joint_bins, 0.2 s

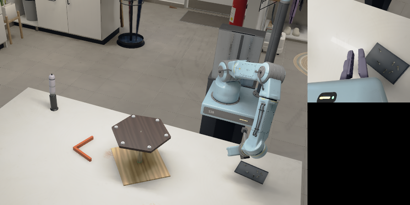R joints -36 59 -18 97 -19 82 -42, 445 142 115, -56 -41 -72, -59 81 0, 12. Torso joints 587. Base. Camera 1855 178 1266, -79 -27 -56, -36 93 6

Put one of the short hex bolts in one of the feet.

115 146 135 113 118 142 128 41 128 128 128 128
